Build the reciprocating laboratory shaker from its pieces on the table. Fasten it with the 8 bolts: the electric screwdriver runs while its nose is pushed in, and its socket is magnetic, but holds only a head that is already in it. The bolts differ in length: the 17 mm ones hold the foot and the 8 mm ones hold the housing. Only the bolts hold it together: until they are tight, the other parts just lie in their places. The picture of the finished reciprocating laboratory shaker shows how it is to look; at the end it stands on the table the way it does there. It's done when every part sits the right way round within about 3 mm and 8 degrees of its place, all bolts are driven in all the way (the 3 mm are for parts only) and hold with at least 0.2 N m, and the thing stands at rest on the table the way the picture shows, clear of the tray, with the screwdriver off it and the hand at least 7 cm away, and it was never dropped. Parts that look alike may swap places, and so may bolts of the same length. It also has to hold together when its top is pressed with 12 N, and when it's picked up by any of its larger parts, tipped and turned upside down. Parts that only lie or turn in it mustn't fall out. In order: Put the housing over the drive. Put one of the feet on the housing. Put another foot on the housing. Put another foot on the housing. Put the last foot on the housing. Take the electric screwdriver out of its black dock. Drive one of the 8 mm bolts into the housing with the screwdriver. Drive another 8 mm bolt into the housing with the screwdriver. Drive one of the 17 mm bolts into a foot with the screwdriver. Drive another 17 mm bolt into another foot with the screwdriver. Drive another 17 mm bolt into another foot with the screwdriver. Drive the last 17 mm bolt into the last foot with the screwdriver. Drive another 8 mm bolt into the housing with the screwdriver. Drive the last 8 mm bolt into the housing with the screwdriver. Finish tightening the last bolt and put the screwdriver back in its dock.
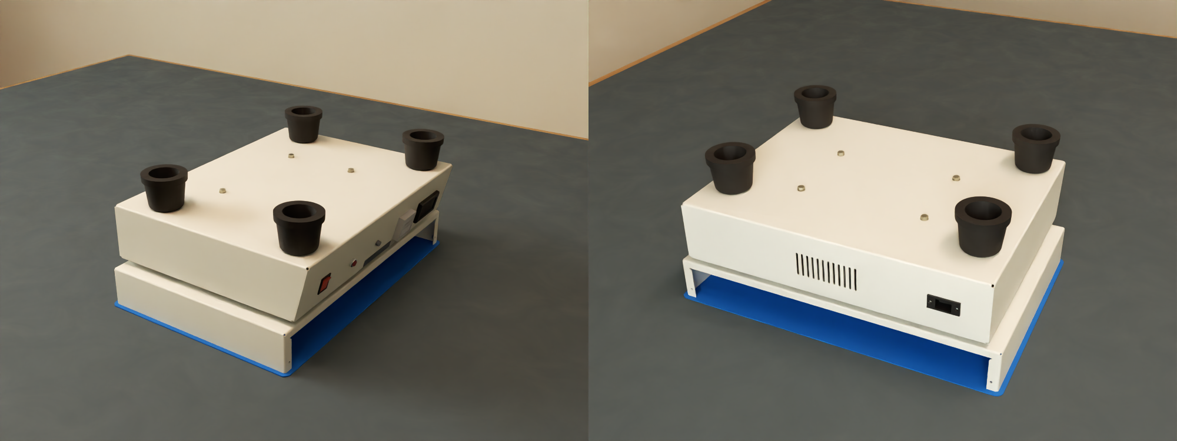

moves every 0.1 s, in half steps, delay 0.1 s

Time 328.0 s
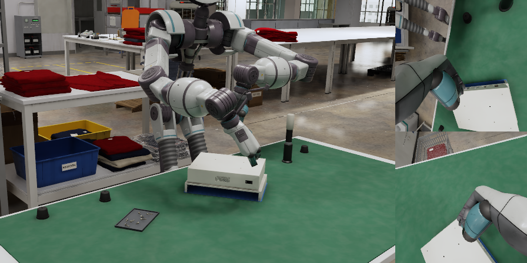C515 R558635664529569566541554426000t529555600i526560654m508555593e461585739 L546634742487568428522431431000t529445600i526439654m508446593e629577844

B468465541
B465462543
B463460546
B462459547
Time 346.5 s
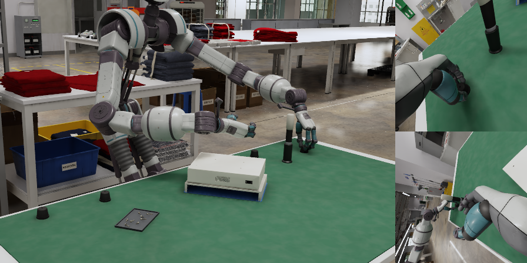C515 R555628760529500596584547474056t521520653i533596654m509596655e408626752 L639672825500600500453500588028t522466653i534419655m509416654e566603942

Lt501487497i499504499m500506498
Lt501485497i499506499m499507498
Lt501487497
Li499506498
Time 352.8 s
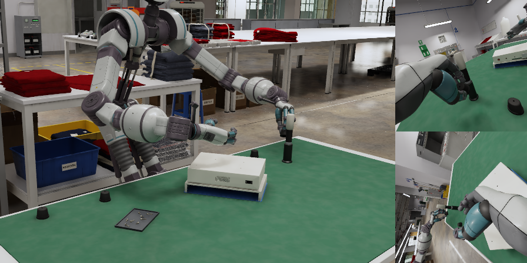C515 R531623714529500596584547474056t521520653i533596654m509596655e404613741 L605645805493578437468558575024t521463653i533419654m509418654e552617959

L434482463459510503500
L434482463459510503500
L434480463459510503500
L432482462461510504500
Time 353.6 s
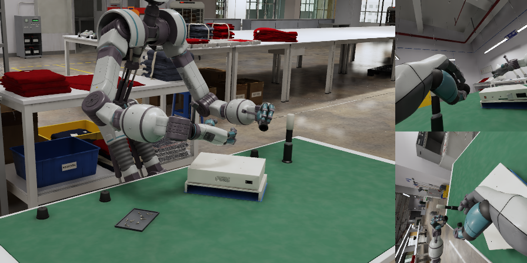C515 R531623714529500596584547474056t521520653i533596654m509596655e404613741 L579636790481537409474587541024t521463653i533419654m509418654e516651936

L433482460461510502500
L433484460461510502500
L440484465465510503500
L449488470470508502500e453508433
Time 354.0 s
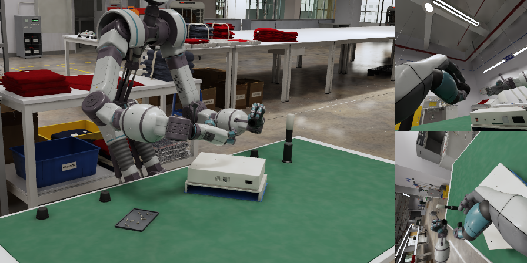C515 R531623714529500596584547474056t521520653i533596654m509596655e404613741 L566631782475512404475595518024t521463653i533419654m509418654e500657918

L463492477478506501500
L476494483485504499500
L489496490
L497498497497502501500
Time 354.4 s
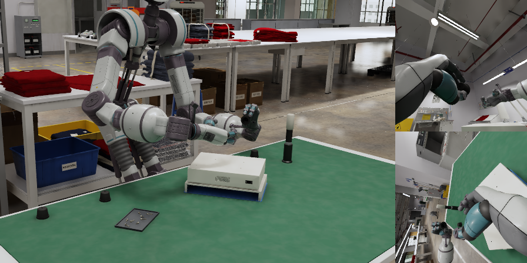C515 R531623714529500596584547475056t521520653i533596654m509596655e404613741 L560629778472501404475597508024t521463653i533419654m509418654e495657910

L500500500
hold
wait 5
Li499506499
hold
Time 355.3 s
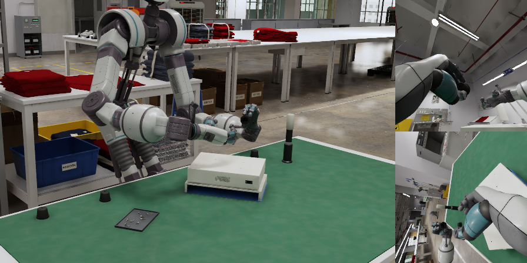C515 R531623714529500596584547474056t521520653i533596654m509596655e404613741 L560629778472501404475596508024t521463653i533419654m509418654e495657910

hold
hold
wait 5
R504502508
R510502520
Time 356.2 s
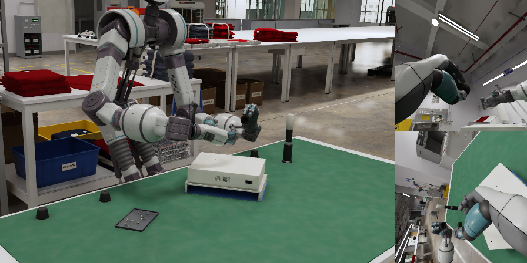C515 R531623714529500596584547474056t521520653i533596654m509596655e404613741 L560629778472501404475596508024t521463653i533419654m509418654e495657910

R520506541
R529506556
R538508574e494522517
R545506587
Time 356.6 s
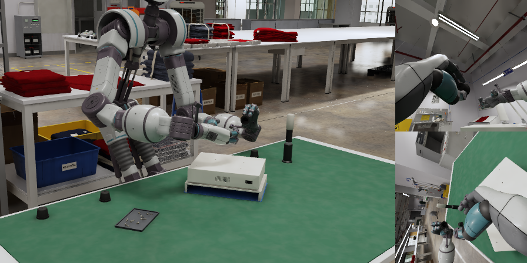C515 R535624723529501596584547474056t521520653i533596654m509596655e403617744 L560629778471501404475596508024t521463653i533419654m509418654e495657910

R546510594
R548510594503500499500
R549510593e508524520
R547510592 Lm501506498
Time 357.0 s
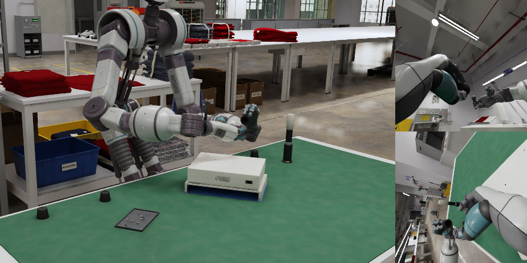C515 R545626742528500596585547475056t521520653i533596654m509596655e404622748 L560629778471501404475596508024t521463653i533419654m509418654e495657910

R546506589
R542506588
R537506578
R530504561
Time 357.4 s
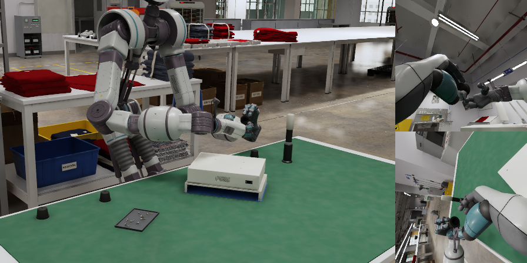C515 R554627760528499596585547475056t521520653i533596654m509596655e407627752 L560629778472501404475596508024t521463653i533420654m510418654e495658910

R521504545
R513502532t500502500i500499500m500499500
R507502522t500505500i500496500m500495500
R505500516t500506500i500495500
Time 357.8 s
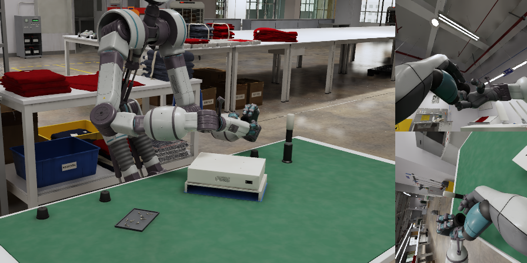C515 R558628769528499596585547475055t521520653i533596654m509596655e409629754 L560629778472501404475596508024t521463653i533420654m510418654e495658910

R503502510m500495500
Rt500504500i500496500m500495500 Lt501488497
Rt500503500i500496500m500495500
Rt500503500i500496500m500495500 Lm499506498
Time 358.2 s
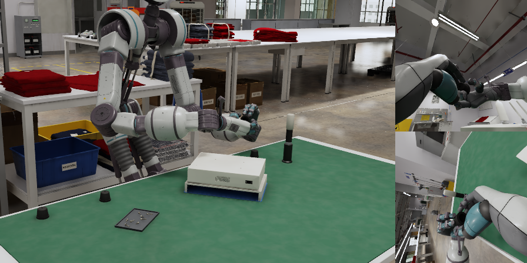C515 R558628771529499596585547475041t522527653i533589654m509588655e409629754 L560629778472501404475596508024t521463653i533420654m510418654e495658910

Rt500504500i500496500m500495500
Rt500504500i500496500m500495500
Rt500504500i500496500m500500499
Rt500499500i500496500 Li499506498
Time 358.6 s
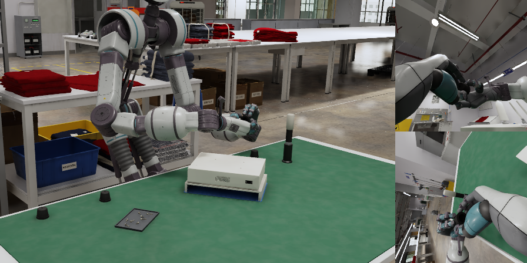C515 R558628771529499596585547475034t522530653i533585654m509584655e409629754 L560629778471501404475596508024t521463653i533419654m509418654e495658910

Ri500496500m500501500
Rt500503500i500500499m500498500
Rt500509498i500498499m500495499
Rt501514497i499496499m500493498
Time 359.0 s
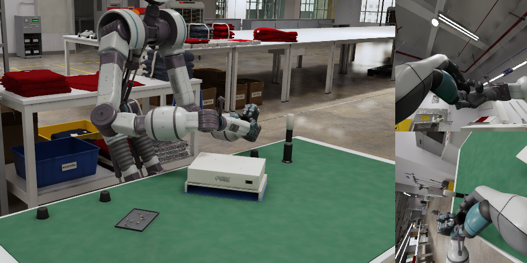C515 R558628771529499596585547475033t522531653i534584654m509585654e409629754 L560629778471501404475596508024t521463653i533420654m509418654e495658910

Rt501514497i499494499
Ri499493499m499493498
hold
hold
Rm500493498 Lt500493498i499503499m500503499
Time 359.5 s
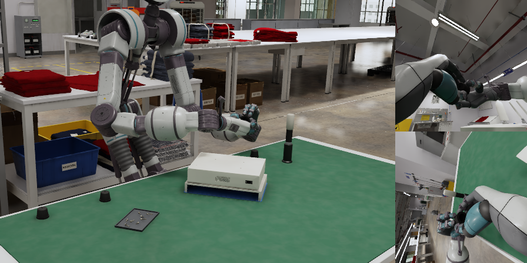C515 R558628771529499596585547475030t522533653i533582654m509583654e409629754 L560629778472501404475596508026t521464653i533419654m509417654e495658910

Lt500499500i500501500m500501500
Lt500501500i500499500m500499500
hold
L500500500t500501500i500499500m500499500
Li500499500m500499500
Rt500512497 Lt500504500i500495500m500495500
Lt500510500i500491500m500491500
Lt500512500i500489500m500489500
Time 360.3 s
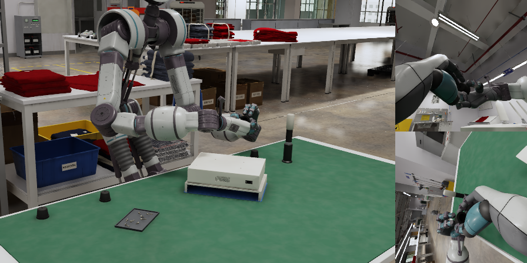C515 R558628771529499596585547475030t521533653i533582654m509583654e409629754 L560629778472501404475596508041t521472653i533411654m509410654e495658910

Lt500511500i500490500m500491500
Li500495500
Lm500499500
hold
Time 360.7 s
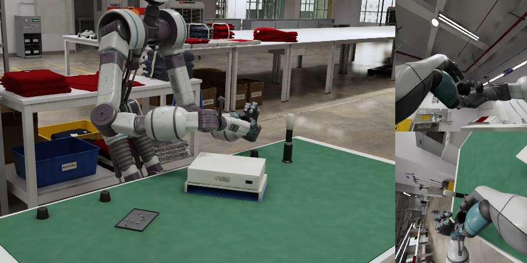C515 R558628771529499596585547475030t521533653i533582654m509583654e409629754 L560629778472501404475596508056t521480653i533404654m509404654e495658910

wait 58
Ri499493498
hold
hold
Rt501512498
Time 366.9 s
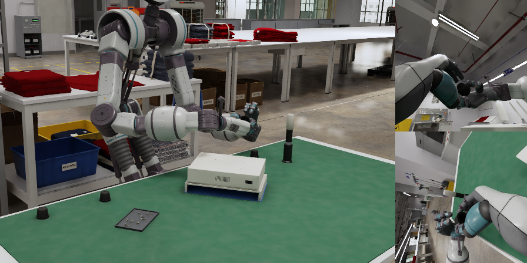C515 R558628771529499596585547475029t521533653i533582654m509583654e409629754 L560629778472501404475596508056t521480653i533404654m509404654e495658910

Ri500494499 L502500507
L507500517
L511500531501502498500
R501500498497500501500i499494498 L514500541503504499500
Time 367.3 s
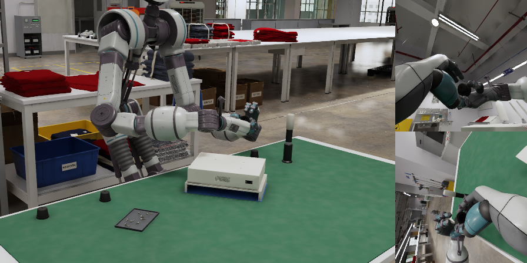C515 R558628771529499596585547475030t521532653i534582654m509583654e409629754 L561629781471501404475597508056t521480653i533404654m509404654e496658912

R501500490491500501500 L517502544509508499500
R505502480484498503500 L517506537513512498500
R506504468477498505500 L515506524518520496500e572478550
R510506459471496505500 L513510513525524496500
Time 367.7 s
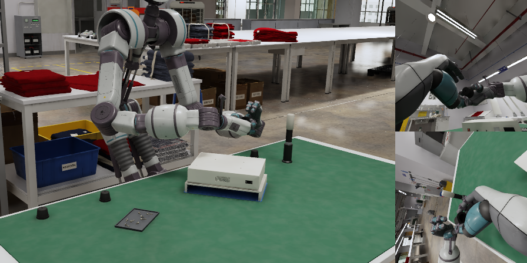C515 R559629767528509596584546471030t521532653i534581654m509583654e410626751 L564630789463509407478596519056t521480653i533404654m509404654e504656922

R510508453465496505500 L513512506527528494500
R510508451462496506500 L511514504530528493500
R507508449461496508500 L511512504532526494500
R506506451461496508500 L511510504534522494500
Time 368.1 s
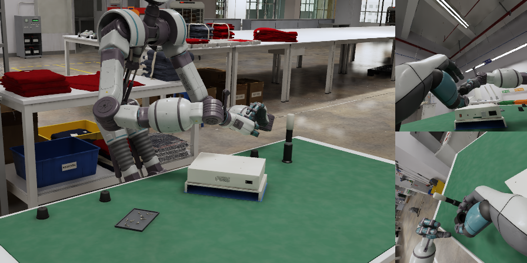C515 R561632757524534591583541463030t521532653i534581654m509583654e414618744 L566633790448529420487590541056t521480653i533404654m509404654e522648927

R507506454459496507500t502512497 L509512503535518495500
R510506453459496507500e517456470 L508510501538516494500
R510508453461496508500 L506510500538514494500
R510508453461496508500 L508510501538512494500
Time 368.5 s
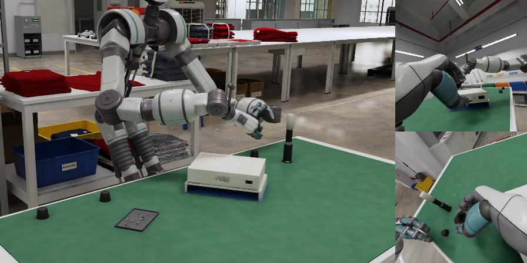C515 R562634747519558579583534455029t522533653i534582654m509583654e418609739 L567637792440549436496577563056t521480653i533404654m509404654e537638931

R509508455459496507500 L506512502538510494500e563444513
R509506455459496507500 L508512503540506494500
R509506455461496508500 L508512503541502493500
R509512455461496508500 L506514502539498492500
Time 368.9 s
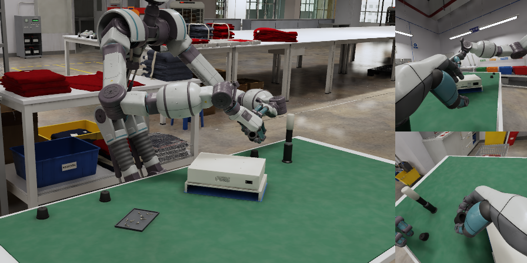C515 R564638735512580558583524449029t522533653i534582654m509583654e422603736 L568641793440568458502554584056t521480653i533404654m509404654e548627933

R511512455460496506500 L506510500539496492500
R511510455460496506500 L504510501539494492500
R510510457461496508500 L506512502539492490500
R510512457461496508500 L503514503537488489500
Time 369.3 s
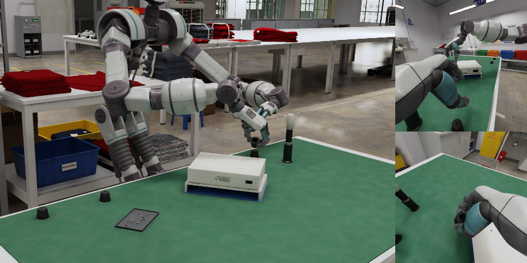C515 R566640726507592538583515447029t522533653i534582654m509583654e426599734 L569644794445579474501532595056t521480653i533404654m509404654e557618934

R510514459459494507500 L505512504535484491500
R510512459460494506500 L505514504533482490500e531456508
R508508463465496505500t500512498 L503514503532480487500
R507508467471498505500 L501514503530478485500
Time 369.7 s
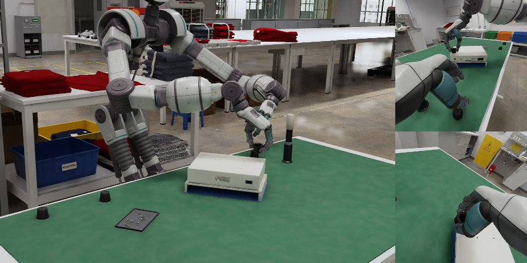C515 R568643715502600510585504447029t522533653i534581654m509583654e429597734 L571648795454588489488506599056t521480653i533404654m509404654e563609935

R504508476477498505500 L501514503528476486500
R503506484484498503500t501512497 L503514503526474486500
L503514503524472485500
L503514503520470484500
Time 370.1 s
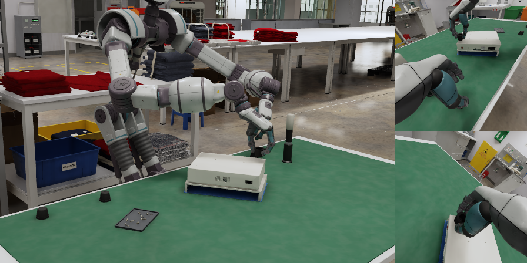C515 R568644712500600501585500448029t521533653i534581654m509583654e431597734 L572651796464593498469490595056t521480653i533404654m509404654e566604935

L501514504518470483500
R500502500 L501516504518470483500
L503514503515468482500
L503514503513466481500
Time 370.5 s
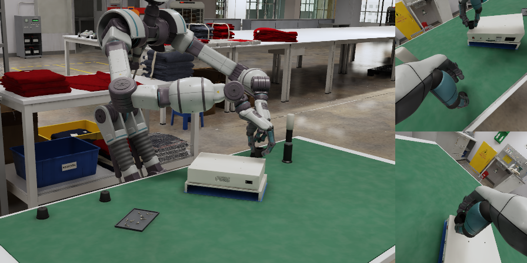C515 R568644712500600501585500448029t521533653i534581654m509583654e431597734 L573654797473596502450485585056t521480653i533404654m509404654e567603934

L501514504509466480500
L501514504505466479500
L498516506503466478500
L498516506501468479500
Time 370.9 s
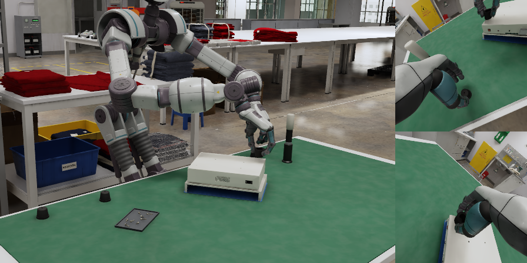C515 R568644712500600501585500448029t521533653i534581654m509583654e431597734 L574657798487599501429490570056t521480653i533404654m509404654e565606932

L499516504502470482500e488518485
L501514504502474482500
L499512504503480486500
L497510503501486492500
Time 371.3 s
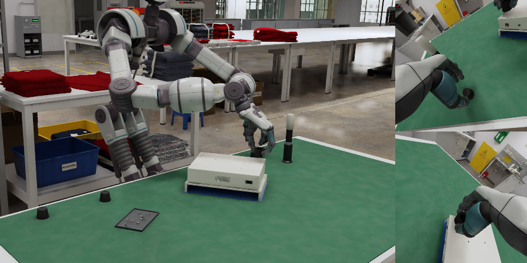C515 R568644712500600501585500448029t521533653i534581654m509583654e431597734 L574659799498600500417499555056t521480653i533404654m509404654e563610930

L500504500501494496500
hold
L500500500
Ri499495499
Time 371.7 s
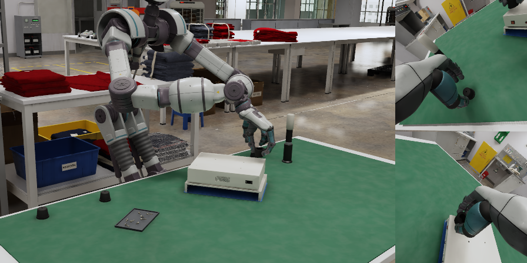C515 R568644712500600501585500448029t521533653i534581654m509583654e431597734 L574660799500600500415500553056t521480653i533404654m509404654e562611929

hold
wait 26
Rt500512498
hold
hold
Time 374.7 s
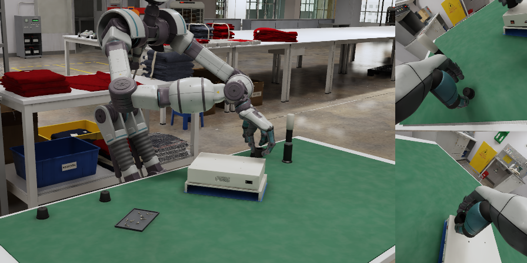C515 R568644712500600501585500448029t521533653i533582654m509583654e431597734 L574660799500600500415500553056t521480653i533404654m509404654e562611929

hold
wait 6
R500502500t501512497
R499504502
R499508502
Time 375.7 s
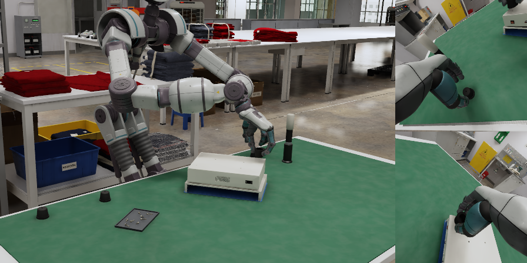C515 R568645712500600501585500448029t521533653i533582654m509583654e431597734 L574660799500600500415500553056t521480653i533404654m509404654e562611929

R499510502
R499512502
R499512502
R500510500
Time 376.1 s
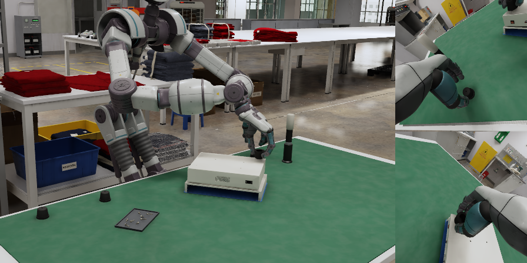C515 R568647713500600501585500448029t521533653i533582654m509583654e431598734 L574660799500600500415500553056t521480653i533404654m509404654e562611929

R500508500t500506499i499497500m500496499
Rt500501500i500499500m500499500
R498502499t500499500i500501500m500501500
R498502499
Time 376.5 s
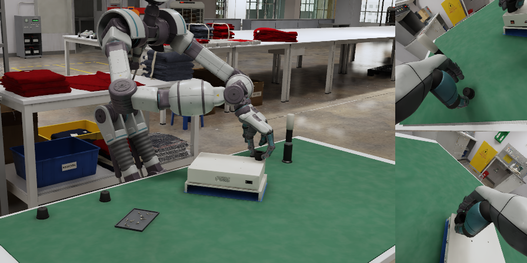C515 R568648712500600501585500448032t521531653i534583654m509584655e431598735 L574660799500600500415500553056t521480653i533404654m509404654e562611929

Rt500500499i500501500m500501500
Rt500499500i500501500m500501500
Rt500496500i500505500m500505500
Rt500491500i500509500m500508500
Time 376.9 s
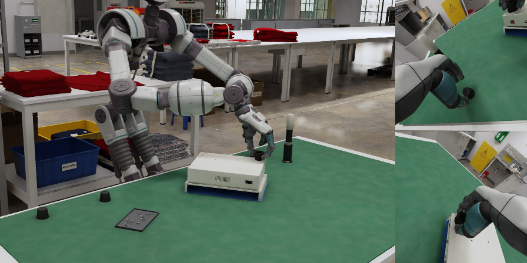C515 R568648712500600501585500448038t521529653i534586654m509588655e431598735 L574660799500600500415500553056t521480653i533404654m509404654e562611929

Rt500490500i500511500m500510500
hold
hold
hold
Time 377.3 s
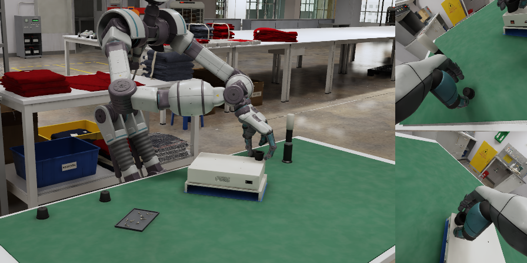C515 R568648712500600501585500448055t521520653i534596654m509596655e431598735 L574660799500600500415500553056t521480653i533404654m509404654e562611929

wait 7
R500498500
R500490500e500490494
R500476500
R500462500
R500450500
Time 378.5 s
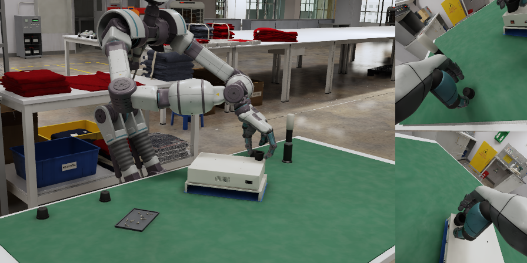C515 R568645712500600501585500448055t521520653i534596654m509596655e430596733 L574660799500600500415500553056t521480653i533404654m509404654e562611929

R500450500
R499458502
R499474502
hold
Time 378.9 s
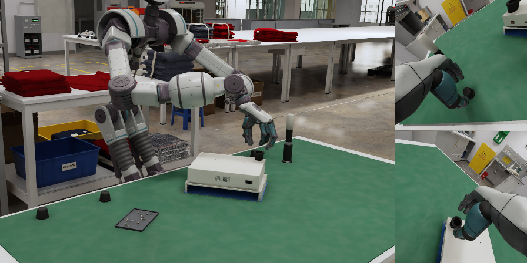C515 R568635713500600501585500448055t521520653i534596654m509596655e431593732 L574660799500600500415500553056t521480653i533404654m509404654e562611929

hold
hold
hold
hold
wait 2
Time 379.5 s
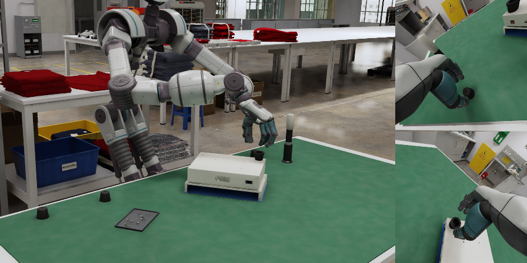C515 R568635713500600501585500448055t521520653i534596654m509596655e431593732 L574660799500600500415500553056t521480653i533404654m509404654e562611929

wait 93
L500510500
L501520503
L501532503
L503536503
L501540503e493510502
